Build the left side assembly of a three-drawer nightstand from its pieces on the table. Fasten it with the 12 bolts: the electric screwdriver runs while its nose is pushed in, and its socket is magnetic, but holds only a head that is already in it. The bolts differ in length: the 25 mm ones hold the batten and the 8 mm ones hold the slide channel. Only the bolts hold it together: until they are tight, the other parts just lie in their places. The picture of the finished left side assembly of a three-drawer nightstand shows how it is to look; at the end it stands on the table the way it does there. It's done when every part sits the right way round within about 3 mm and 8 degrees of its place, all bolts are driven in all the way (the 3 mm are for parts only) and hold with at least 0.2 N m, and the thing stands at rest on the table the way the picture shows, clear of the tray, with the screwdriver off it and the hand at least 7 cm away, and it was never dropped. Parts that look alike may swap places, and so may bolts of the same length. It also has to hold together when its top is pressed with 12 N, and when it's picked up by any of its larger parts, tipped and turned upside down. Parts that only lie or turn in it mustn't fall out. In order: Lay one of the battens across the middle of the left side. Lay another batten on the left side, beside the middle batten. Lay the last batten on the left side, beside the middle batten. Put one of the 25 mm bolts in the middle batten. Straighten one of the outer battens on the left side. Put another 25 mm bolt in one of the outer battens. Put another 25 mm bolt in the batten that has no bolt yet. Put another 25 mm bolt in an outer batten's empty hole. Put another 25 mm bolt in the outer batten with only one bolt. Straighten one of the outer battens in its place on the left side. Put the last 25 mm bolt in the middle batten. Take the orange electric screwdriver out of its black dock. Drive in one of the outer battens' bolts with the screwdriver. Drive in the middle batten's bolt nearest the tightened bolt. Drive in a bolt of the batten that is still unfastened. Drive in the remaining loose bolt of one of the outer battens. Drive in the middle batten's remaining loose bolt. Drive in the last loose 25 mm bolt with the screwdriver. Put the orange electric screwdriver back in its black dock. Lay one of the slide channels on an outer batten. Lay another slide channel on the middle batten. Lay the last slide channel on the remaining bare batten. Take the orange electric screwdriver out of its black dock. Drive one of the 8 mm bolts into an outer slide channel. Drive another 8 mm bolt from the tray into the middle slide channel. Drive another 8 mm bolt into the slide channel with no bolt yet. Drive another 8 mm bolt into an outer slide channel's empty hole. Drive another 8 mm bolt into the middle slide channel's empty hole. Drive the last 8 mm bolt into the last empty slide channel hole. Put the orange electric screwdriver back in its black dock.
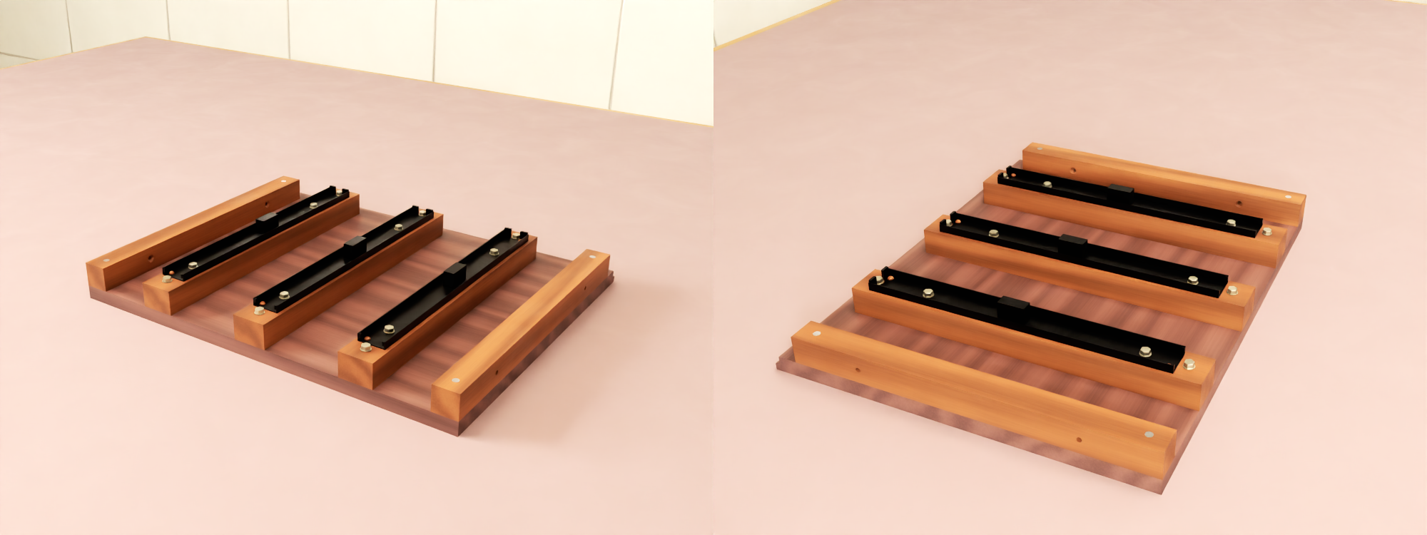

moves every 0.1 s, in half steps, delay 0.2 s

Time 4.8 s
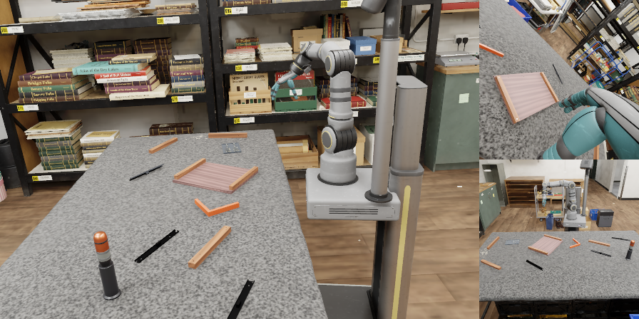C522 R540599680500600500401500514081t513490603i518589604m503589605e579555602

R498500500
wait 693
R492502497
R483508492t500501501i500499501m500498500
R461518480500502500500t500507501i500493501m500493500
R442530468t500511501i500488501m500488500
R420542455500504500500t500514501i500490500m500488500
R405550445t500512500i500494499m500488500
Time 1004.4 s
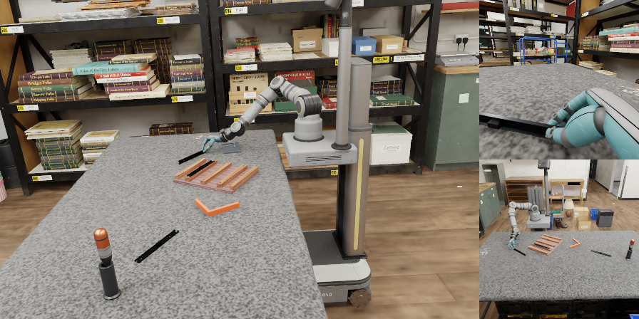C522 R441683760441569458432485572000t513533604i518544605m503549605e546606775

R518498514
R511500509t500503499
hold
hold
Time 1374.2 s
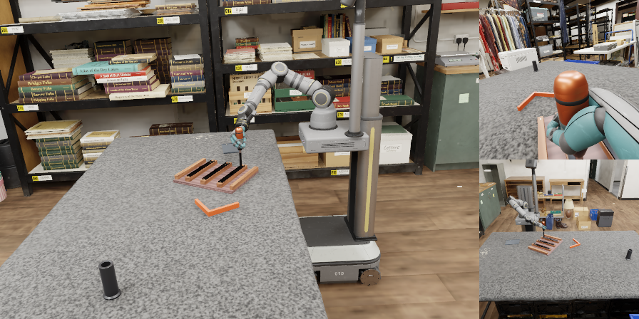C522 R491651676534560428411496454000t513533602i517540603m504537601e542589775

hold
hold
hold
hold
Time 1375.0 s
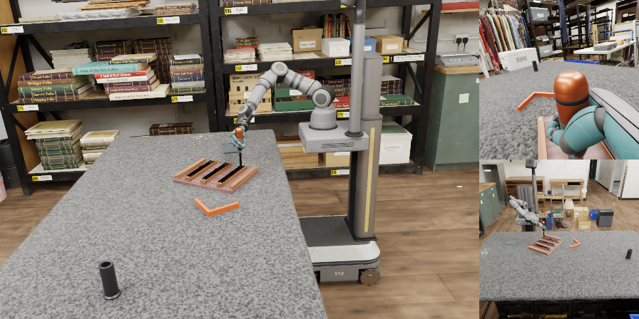C522 R491651676534560428411496454000t513533602i517540603m504537601e542589775

hold
Rt501520491
hold
Ri499486493
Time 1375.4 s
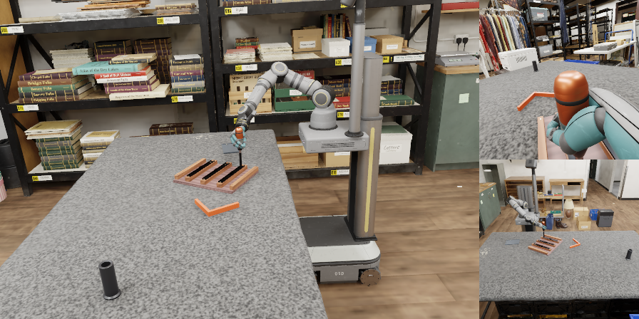C522 R491651676534560428411496454000t513533602i517540603m504537601e542589775

hold
hold
hold
hold
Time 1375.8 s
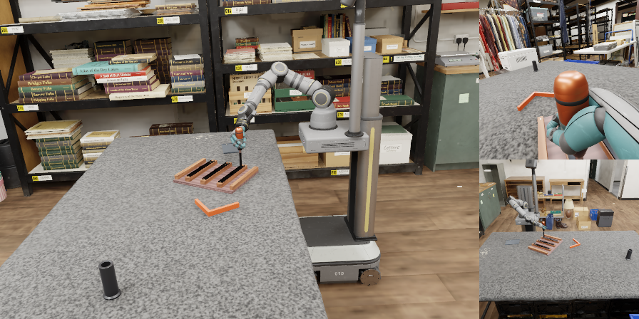C522 R491651676535560428411496454000t513533602i518539603m504537601e542589775

hold
hold
hold
hold
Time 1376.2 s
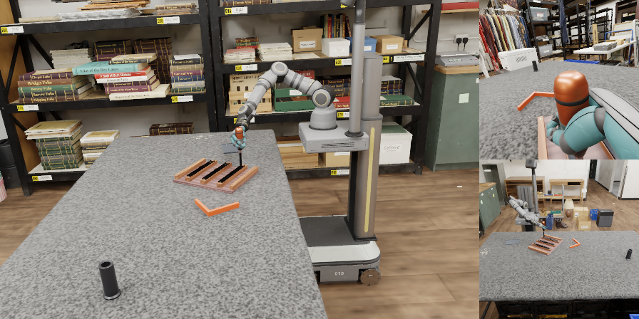C522 R491651676535560428411496454000t513533602i518539603m504537601e542589775

hold
hold
hold
hold
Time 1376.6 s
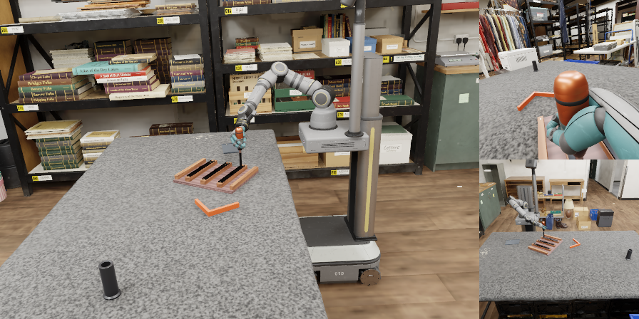C522 R491651676535560428411496454000t513533602i518539603m504537601e542589775

Rt502520491
hold
hold
hold
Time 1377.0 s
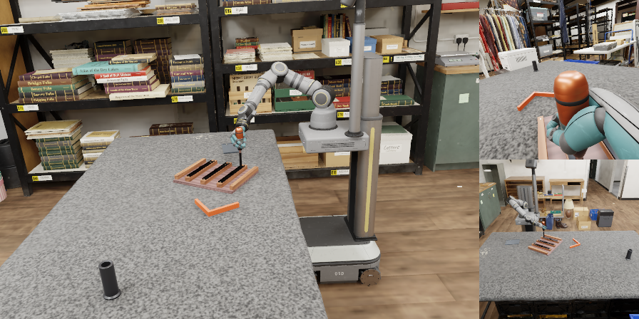C522 R491651676535560428411496454000t513533602i518539603m504537601e542589775

hold
hold
hold
hold
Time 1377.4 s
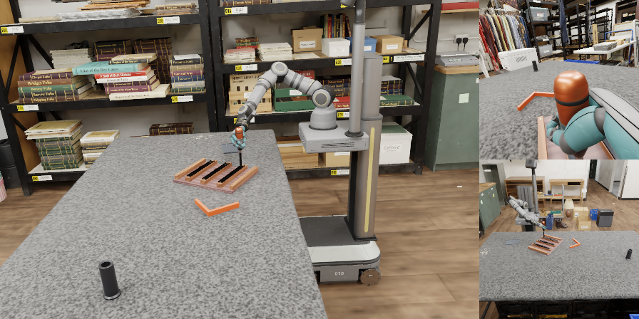C522 R491651676535560428411496454000t513533602i518539603m504537601e542589775

hold
hold
hold
hold
